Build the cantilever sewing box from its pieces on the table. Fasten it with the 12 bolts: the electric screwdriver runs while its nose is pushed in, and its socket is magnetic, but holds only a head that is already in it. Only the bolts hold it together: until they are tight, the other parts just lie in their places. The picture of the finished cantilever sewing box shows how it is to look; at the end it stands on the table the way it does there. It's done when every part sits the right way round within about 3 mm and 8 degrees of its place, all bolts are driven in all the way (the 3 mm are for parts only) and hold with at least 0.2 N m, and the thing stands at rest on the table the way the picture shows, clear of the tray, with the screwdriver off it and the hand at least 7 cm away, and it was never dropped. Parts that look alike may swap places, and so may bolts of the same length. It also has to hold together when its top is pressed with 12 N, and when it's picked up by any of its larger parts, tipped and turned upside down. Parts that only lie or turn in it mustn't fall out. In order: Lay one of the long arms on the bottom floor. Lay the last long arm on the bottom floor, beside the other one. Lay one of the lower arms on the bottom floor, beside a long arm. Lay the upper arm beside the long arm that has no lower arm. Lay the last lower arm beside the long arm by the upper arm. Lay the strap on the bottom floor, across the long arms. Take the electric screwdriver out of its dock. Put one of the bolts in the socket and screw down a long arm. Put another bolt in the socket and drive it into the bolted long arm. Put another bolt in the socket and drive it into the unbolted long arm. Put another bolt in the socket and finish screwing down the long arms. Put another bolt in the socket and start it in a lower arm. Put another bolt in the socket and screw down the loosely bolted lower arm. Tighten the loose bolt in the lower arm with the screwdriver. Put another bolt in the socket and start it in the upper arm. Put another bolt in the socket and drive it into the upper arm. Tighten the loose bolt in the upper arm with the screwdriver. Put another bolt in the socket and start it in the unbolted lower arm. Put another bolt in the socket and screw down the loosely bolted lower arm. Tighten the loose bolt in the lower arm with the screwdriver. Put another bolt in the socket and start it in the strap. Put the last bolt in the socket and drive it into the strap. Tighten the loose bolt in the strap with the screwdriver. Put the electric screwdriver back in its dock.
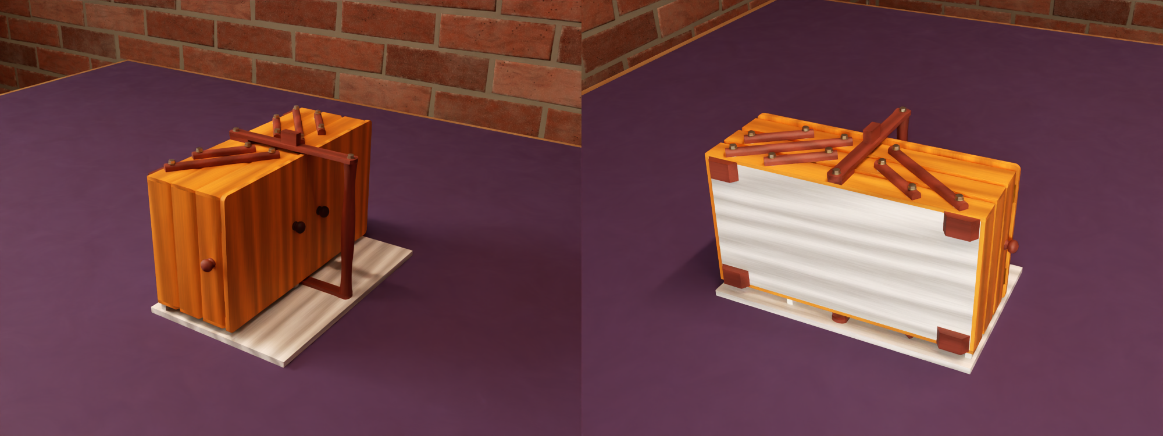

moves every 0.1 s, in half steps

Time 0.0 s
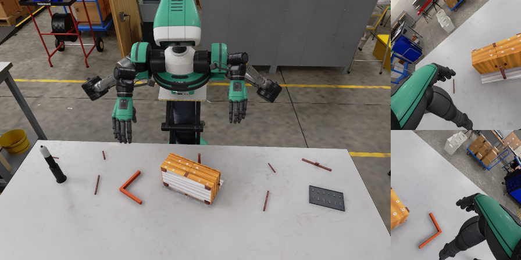C543 R436677443500600500494500400096t515488623i521606624m504606625r487607622l472604602e381674513 L539677470500600500506500600096t515512623i521394624m504394625r487393622l472396602e594689523

hold
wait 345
Li498500500m500513500r500505501
Li496500500m500539491r500528499l501515506
Li495500500m501556468r501560478l505546502
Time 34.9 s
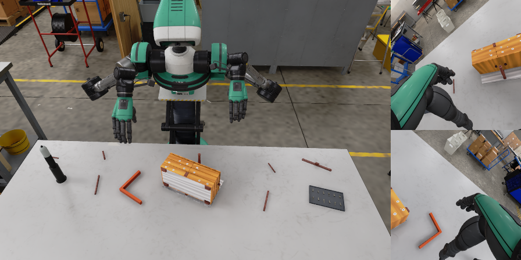C543 R436677443500600500494500400096t515488623i521606624m504606625r487607622l472604602e381674513 L539677470500600500506500600088t515512623i518395624m504423621r487414622l473406607e594689523

Lm502545454r502558452l507563477
Li498500500m502521461r504532448l506546454
Lr502507468l503516461
Ll501500482
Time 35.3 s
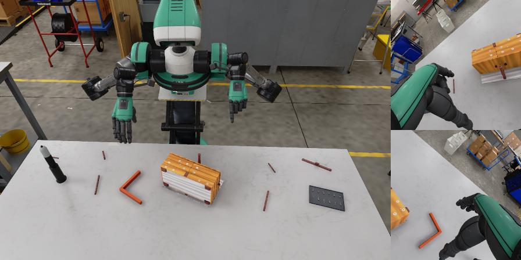C543 R436677443500600500494500400096t515488623i521606624m504606625r487607622l472604602e381674513 L539677470500600500506500600072t515512623i515395624m506456575r490460568l478461565e594689523

Lr500500498l500498495
Lr500500499l500499497
hold
Ri499500500m500496500
Ri497500500m500476497r500484501l500495502 Ll501501498
Ri496500500m501450480r500456492l502471507
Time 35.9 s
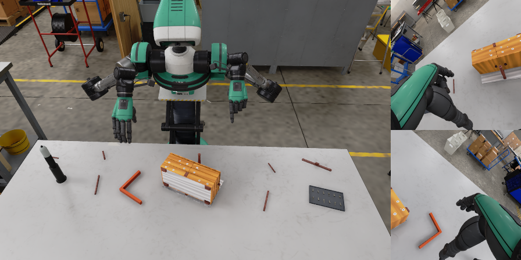C543 R436677443500600500494500400096t515488623i520606624m504598625r487603622l472603603e381674513 L539677470500600500506500600072t515512623i515394624m506456575r490460566l478460561e594689523

Ri495500500m502446456r502439465l506443491
Rm502467457r503454448l507443463
Rm501489475l504469455
Rm500498493l501493468
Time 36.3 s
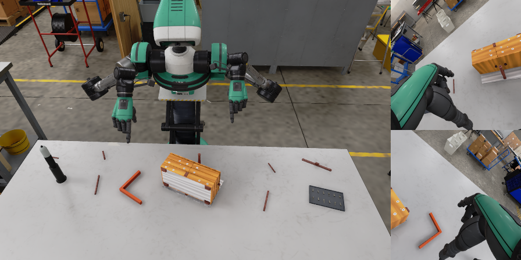C543 R436677443500600500494500400072t515488623i515605624m506545579r490540574l479538573e381674513 L539677470500600500506500600072t515512623i515394624m506456575r490460566l479461559e594689523

Rm500499495l500500490
Rr500501496l501500495
Rr500501496
Rr500500498l500500498
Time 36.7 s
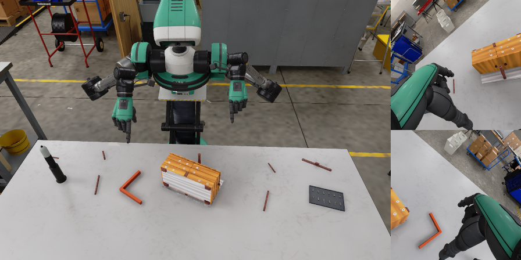C543 R436677443500600500494500400072t515488623i515605624m506544574r490540567l479539560e381674513 L539677470500600500506500600072t515512623i515394624m506456575r490460566l479461559e594689523

Rr500500499
R506500501500500496500
R513502502501500490500
R520506502503500482500l500501500e495502503
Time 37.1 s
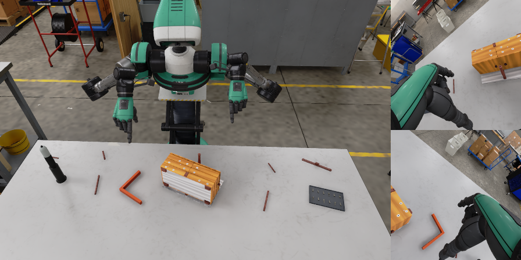C543 R438677443505600501494501400072t515488623i515605624m506544574r490540566l479538560e381674513 L539678470500600500506500600072t515512623i515394624m506456575r490460566l479461559e594689523

R528508504506500475500e491500508
R537506507507500465500e489502509
R547502511509500457500e487506510
R553502514513502449500e487510510
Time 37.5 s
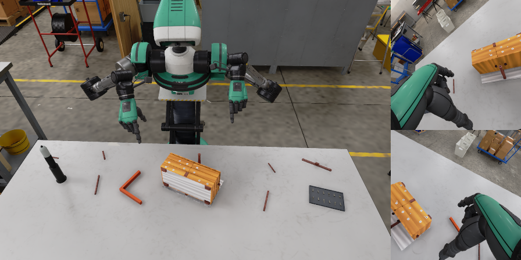C543 R447678445530595506495508400072t515488623i515605624m506544574r490540566l478539559e379675515 L539678470500600500506500600072t515512623i515394624m506456575r490460566l479461559e594689523

R560494517518504442500e487510513
R562482521523506434500e484508517
R562470525528510427500e481510519
R558456525535514420500e479512520
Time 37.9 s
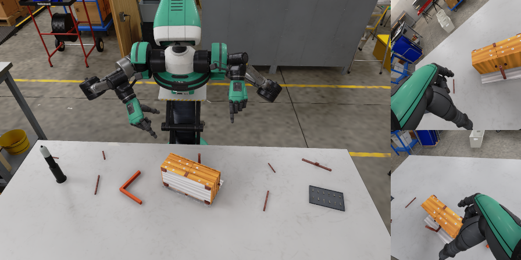C543 R462673450571568518498527404072t515488623i515605624m506544574r490540566l478539559e376677518 L539678470500600500506500600072t515512623i515394624m506456575r490460566l479461559e594689524

R551442522545516413500e479512520
R539426518554518408500e479512523 L500498500
R522414510563522405500e480512524
R502404499571524402500e479512527
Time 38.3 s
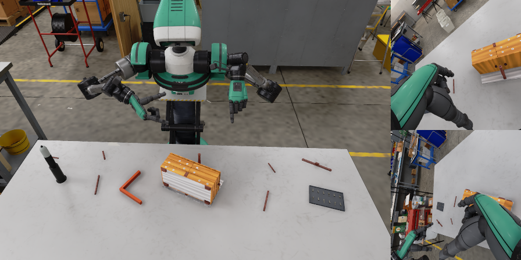C543 R470655453598502519514561422072t515488623i515605624m506544574r490540566l478539559e372679522 L539677470500600500506500600072t515512623i515394624m506456575r490460566l479461559e594689523

R478400483578524398500e477510528
R454406467584522396500e477510528
R428418448590522395500e478512530
R406434431597522391500e480512529
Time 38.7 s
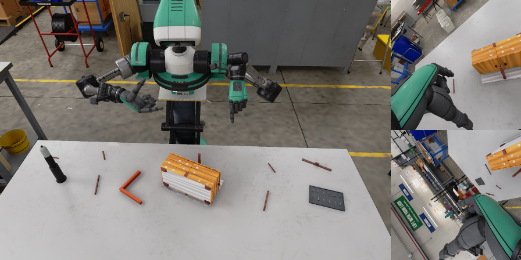C543 R458634443573434482556573460072t515488623i515605624m506544574r490540566l478539559e368680527 L539677470500600500506500600072t515512623i515394624m506456575r490460566l479461559e594689523

R388462414601524386500
R375500403604526382500
R370534404600528384500
R383550424588528392500
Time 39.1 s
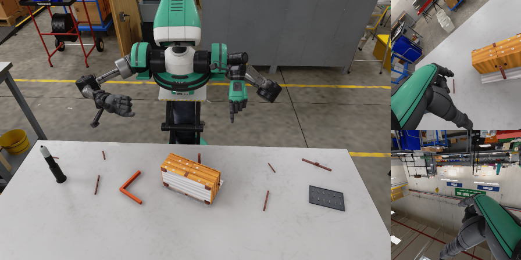C543 R430635421505437422595526485072t515488623i515605624m506544574r490540566l478539559e365683532 L539677470500600500506500600072t515512623i515394624m506456575r490460566l479461559e594689523

R396542454575528400500e493510516
R397538474568528401500
R393544486566526401500
R399558496564526402500
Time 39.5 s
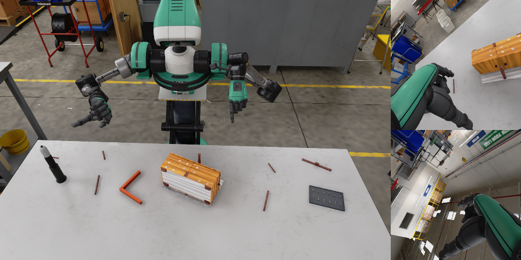C543 R410645416466486407592476469072t515488623i515605624m506544574r490540566l478539559e363684536 L539677470500600500506500600072t515512623i515394624m506456575r490460566l479461559e594689523

R417568506563524407500
R437572520560522414500e492502514
R455570530558518422500
R474564537554516431500
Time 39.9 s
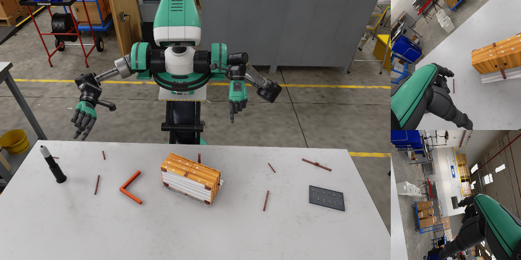C543 R395664420466555424556447436072t515488623i515605624m506544574r490540566l478539559e361685539 L539677470500600500506500600072t515512623i515394624m506456575r490460566l479461559e594689523

R483556541549516439500e496502509
R494550544545514447500
R499542540541510456500
R501534537535508465500
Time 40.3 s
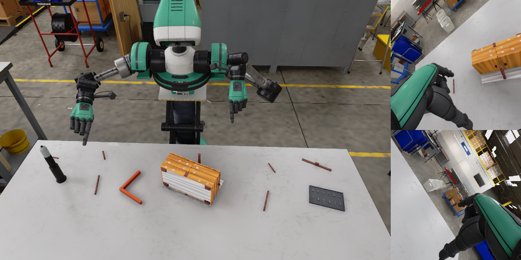C543 R394675430486584448531454417072t515488623i515605624m506544574r490540566l478539559e360685542 L539677470500600500506500600072t515512623i515394624m506456575r490460566l479461559e594689523

R501528532529508470500
R500522526521506477500
R500514519517504485500
R500508512511502491500
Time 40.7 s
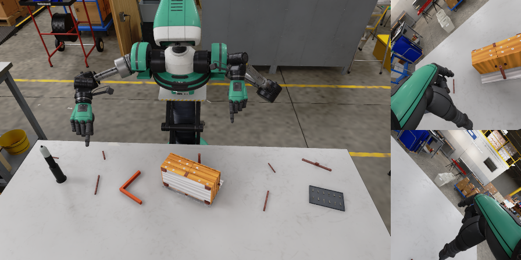C543 R395680435497592462521463410072t515488623i515605624m506544574r490540566l478539559e359684543 L539677470500600500506500600072t515512623i515394624m506456575r490460566l479461559e594689523

hold
hold
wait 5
Rt500502501i500492502 Lt500498501i500502501
R500502500t500507502i500487502 L502502492497502499500t500493502i500507502e508492509
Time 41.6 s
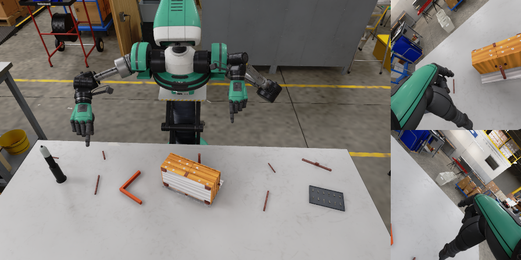C543 R395680436498593463521464409071t515488623i515603624m506544574r490540566l478539559e359684543 L539677470500600500506500600072t515512623i515395624m506456575r490460566l479461559e594689523

R500506500t500512501i500484497 L505504478494504499500t500488501i500512501e520484521
R500508500t500513501i500488494 L510508466490506499500t500487500i500511500e524482527
R500510500i500490487 L513510457488508500500t500491500i499508498e523484530
R500510500t500504499i501489486 L515512451487508501500i499509490
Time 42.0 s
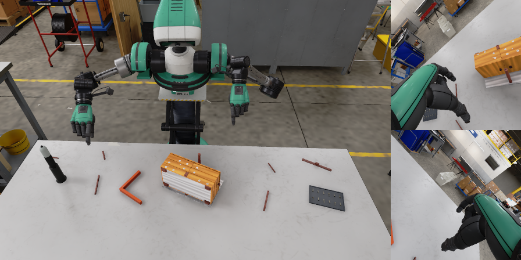C543 R395682435498593463521464409046t515503626i515584618m506544574r490540566l478539559e359685544 L541679464501600495510505599050t515498626i515410625m506456575r490460566l479461559e598686528

R501508502t500503496i501490489 L513510449486508499500i501512483
R501508502t500507491i501490495 L512512450486508499500t500500497i501510485
R500508500t500512483i501491499 L511512449486510499500t500495493i501509492
R500508500t501510485i501493500 L512514450486510499500t500490486i501510498
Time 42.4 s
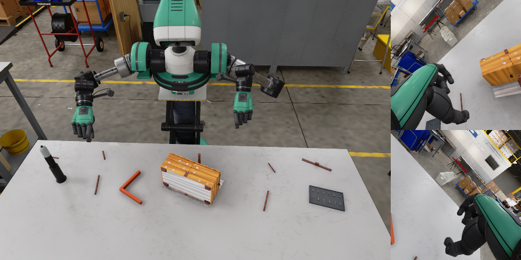C543 R395683436498593463521464409030t516512616i517570608m506544574r490540566l478539559e359685544 L543682453500599485517515598039t515494623i516424608m506456575r490460566l479461559e598687530

R500508500t501509490i501495500 L512512450486508499500t501489484i502511500e497518502
R500508500t501509497i500496500 L515512451486508499500t501490488i501505500
R500510500t501512499i500497500 L513512449486508499500t501491495i500505500
R500508500 L513512449486508499500t501490498
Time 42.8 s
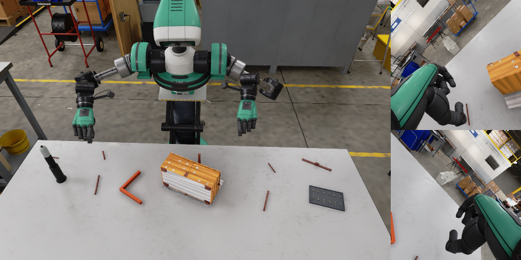C543 R395685435498593463521464409015t517524606i517565608m506543574r490540566l478539559e359685545 L546684442500597476523524594021t516480607i517434608m506456575r490460566l479461559e598690530

R500508500t500501499i501494498m500500499r500500499l501500499 L512512450486508499500t501490500i500503500
R500508500t501507496i503487493m500500497r500500497l501500498 L512512450486508499500t500496500i500503499
R500508500t502516493i504481489m500500497l501500497 L512512450486508499500t501496498i502509496m500500498r500499498l500500499
R498506501i502488493m500500497r500500497 L510510459488508500500t501488494i503515491m500500497r500500497l500500497
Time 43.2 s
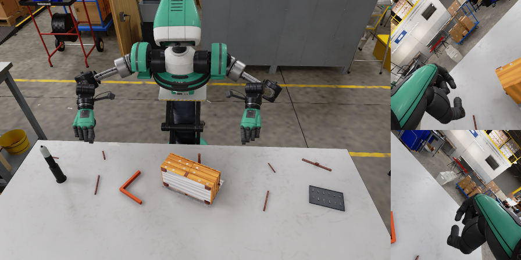C543 R395687435498593463521464409000t518535603i520552601m506543571r490540564l479539557e359686546 L549687431498594467529532590009t517472606i518439607m506456574r490460566l479461559e596693529

Rt499496503i497512506m500500502r500500502l500500502 L509506469490506499500t502485493i503514492m500500497r500500497l501500497
Rt499493504i498514507m500500504r500500502l500500502 L504504483t500501502i498491504m500500501r500500502l500500501
R501498502 Lt499507503i497487507r500500502l500500502
Rt500496502i498504502r500500501l500500501 L500500500t499507504m500500502
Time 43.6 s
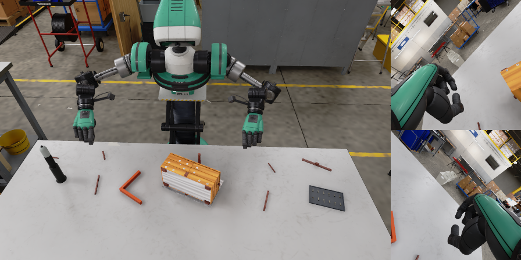C543 R395688435498593463521464409006t517532606i519563607m506543574r490540565l479539559e358686546 L550688426498593463531536588004t518466605i519440607m507456573r490460565l479461559e595695529

Lr500500501l500500501
Ri499500500 Lt500501501
L500498500
hold
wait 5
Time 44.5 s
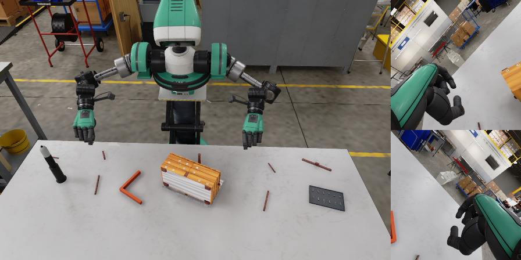C543 R395688436498593463521464409009t517530607i518564608m506543575r490540566l479539559e358686546 L550688426498593463531536588008t517469606i518437608m507456574r491460566l479461559e595694528

Le490514495
Le473538486
Le458554477
Le447560474
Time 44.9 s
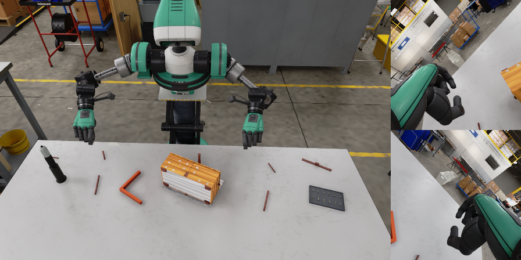C543 R395688436498593463521464409009t517530607i518564608m506543575r490540566l479539559e358686546 L550688426498593462531536588008t517469606i518437608m507456574r491460566l479461559e590701526

Le440556471
L500498500e433552471
Le428546471
Le426540471
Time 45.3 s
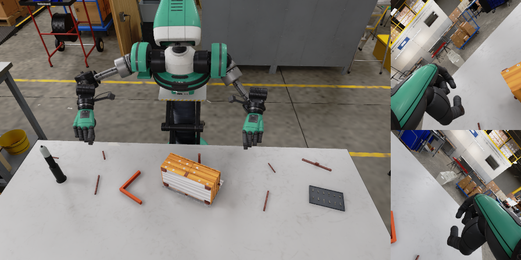C543 R395687436498593463521464409009t517530607i518564608m506543575r490540566l479539559e358686546 L550688426497593462531536588008t517469606i518437608m507456574r491460566l479461559e577712520

Le421534471
Le419528472
Le426518475
hold
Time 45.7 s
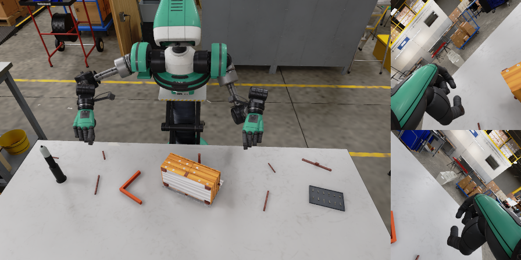C543 R395688436498593463521464409009t517530607i518564608m506543575r490540566l479539559e358686546 L550688426497593462531536588008t517469606i518437608m507456574r491460566l479461559e561718515

hold
hold
hold
hold
hold
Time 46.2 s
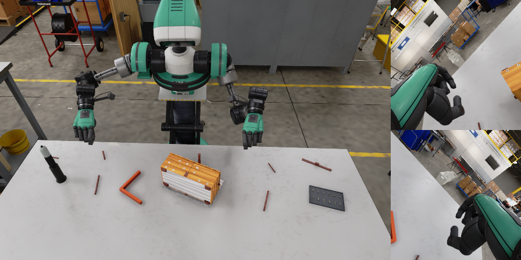C543 R395688436498593463521464409009t517530607i518564608m506543575r490540566l479539559e358686546 L550688426498593463531536588008t517469606i518437608m507456574r491460566l479461559e559718514

hold
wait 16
Re507518493
Re518540484
Re526556477 Le493502497
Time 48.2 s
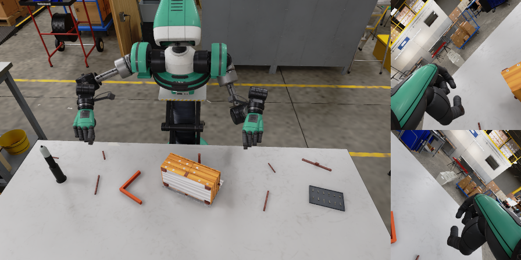C543 R395687436498593462521464409009t517530607i518564608m506543575r490540566l479539559e360689545 L550687426498593462531536588008t517469606i518437608m507456574r491460566l479461559e560718514

R500500500e533560473
Re541564468
Re547562466
Re553560465
